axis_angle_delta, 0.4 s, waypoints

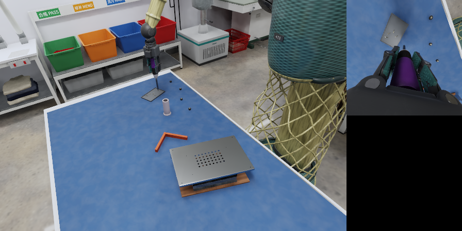R 710 -419 224, -1 0 -100, -71 71 0, 34. Base. Camera 971 819 831, -21 -76 -61, -94 33 -9

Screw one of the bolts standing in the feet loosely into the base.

position: 6.0 13.3 3.1; rotation: 0.01 0.00 1.00 26.7; gripper: 2.5
base: 0.0 0.0 0.0
